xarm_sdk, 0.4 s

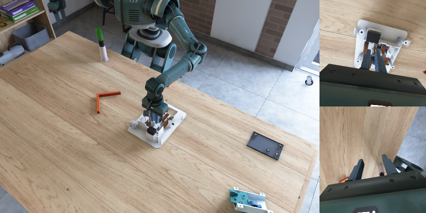R 330 -310 266, -1 0 -100, -90 -43 0, 52. L 508 471 102, 1 1 -100, -1 -100 -1, 13. Base. Camera 1103 913 1027, -55 -38 -75, -57 82 0
right.set_servo_cartesian([329.6, -309.7, 265.7, 179.8, 0.3, -64.6])
right.set_gripper_position(399)
left.set_servo_cartesian([507.7, 471.3, 102.4, -179.6, -0.7, -0.8])
left.set_gripper_position(103)
base.move(0.0, 0.0, 0.0)

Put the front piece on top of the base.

right.set_servo_cartesian([329.4, -309.8, 265.4, 179.9, 0.3, -64.7])
left.set_servo_cartesian([507.7, 471.4, 118.5, -179.7, -0.6, -0.8])
base.move(0.0, -0.1, 0.0)
